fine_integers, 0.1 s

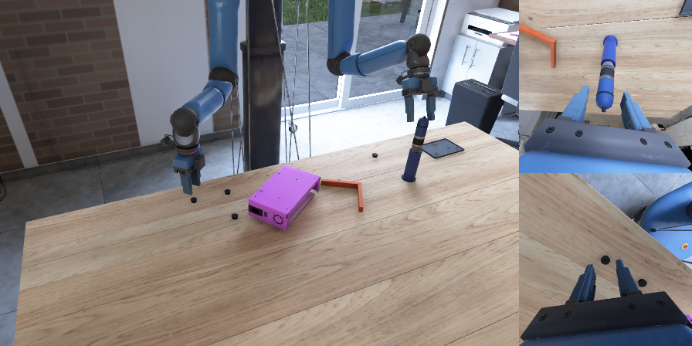R 361 -431 821, 0 0 -100, -72 69 0, 38. L 488 294 982, 49 -11 -86, 24 97 1, 58. Base. Camera 1356 -606 1547, -77 31 -56, 37 93 0
36118,-43052,82053,12263,-28904,25,3816,48759,29380,98204,3163,25977,-751,5786,0,0,0

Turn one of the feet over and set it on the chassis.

36108,-43074,82079,12263,-28900,20,3816,47981,29593,99636,3186,26054,-741,5786,-3,4,3
